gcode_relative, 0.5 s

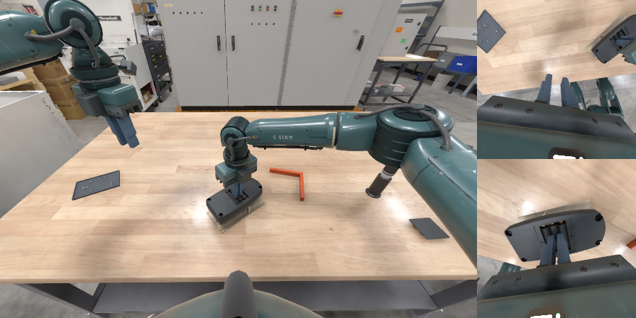R 471 5 845, 0 0 -100, 61 -79 0, 5. L 451 250 1046, 0 0 -100, -38 -93 0, 19. Base. Head 0 39. Camera 115 0 1262, 78 0 -63, 0 -100 0

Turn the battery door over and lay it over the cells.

T1 G91 G1 X-1.6 Y-12.0 Z27.3 A0.0 B0.0 C-1.9 S44.3
